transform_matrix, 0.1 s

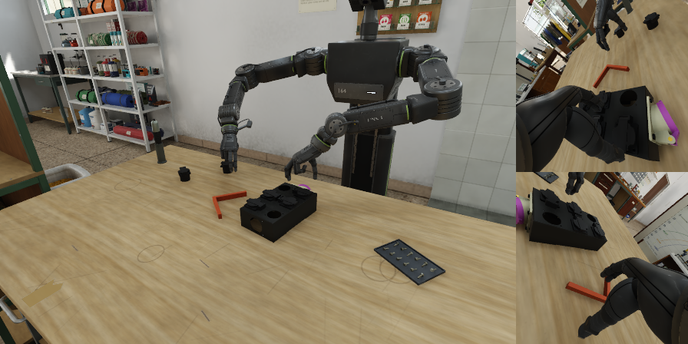R 531 -321 118, 0 1 -100, 82 57 0, 78, tips 12 -6 104, 20 85 105, 5 85 105, -8 34 55, -18 33 50. L 538 -28 138, 1 0 -100, -50 86 0, 71, tips 13 2 104, 20 -81 105, 6 -81 106, -8 -34 55, -18 -33 50. Base. Camera 1347 387 577, -73 -54 -42, -57 82 -5
right matrix: -0.570 0.822 0.001 0.531 0.822 0.569 0.007 -0.321 0.005 0.004 -1.000 0.118; gripper: 0.078; thumb: 0.012 -0.006 0.104; index: 0.020 0.085 0.105; middle: 0.005 0.085 0.105; ring: -0.008 0.034 0.055; little: -0.018 0.033 0.050
left matrix: -0.863 -0.505 0.014 0.538 -0.505 0.863 0.003 -0.028 -0.013 -0.004 -1.000 0.138; gripper: 0.071; thumb: 0.013 0.002 0.104; index: 0.020 -0.081 0.105; middle: 0.006 -0.081 0.106; ring: -0.008 -0.034 0.055; little: -0.018 -0.033 0.050
base: 0.000 0.000 0.000

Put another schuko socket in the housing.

right matrix: -0.569 0.822 0.001 0.531 0.822 0.569 0.005 -0.321 0.004 0.004 -1.000 0.118
left matrix: -0.652 -0.758 0.004 0.539 -0.758 0.652 -0.002 -0.029 -0.001 -0.004 -1.000 0.149; index: 0.020 -0.082 0.105; middle: 0.006 -0.082 0.105; little: -0.017 -0.033 0.050
